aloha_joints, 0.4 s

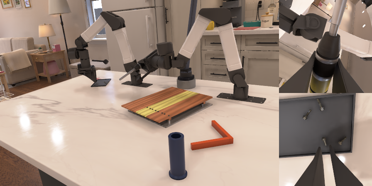R joints -65 12 112 55 90 -13, 163 -548 30, 0 0 -100, 79 61 0, 14. L joints 67 14 136 -57 43 -71, 159 -176 150, -40 -91 -4, 33 -19 93, 31. Camera 1110 585 411, -73 -60 -32, -61 79 -10
[1.168, 0.244, 2.379, -0.988, 0.755, -1.234, 0.42, -1.142, 0.210, 1.962, 0.968, 1.567, -0.230, 0.19]

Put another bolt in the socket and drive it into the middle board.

[1.168, 0.244, 2.379, -0.988, 0.755, -1.234, 0.35, -1.142, 0.213, 1.968, 0.960, 1.568, -0.231, 0.14]
